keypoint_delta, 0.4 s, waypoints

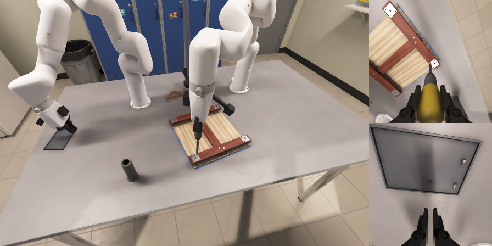R -575 599 573, 24 97 3, -11 0 99, 8. L 44 428 425, -1 100 0, -26 0 -97, 34. Camera 658, -1 71 71, 100 2 0

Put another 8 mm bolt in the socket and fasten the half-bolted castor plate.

R478513498500500496499500505 L500501500509500533491500467
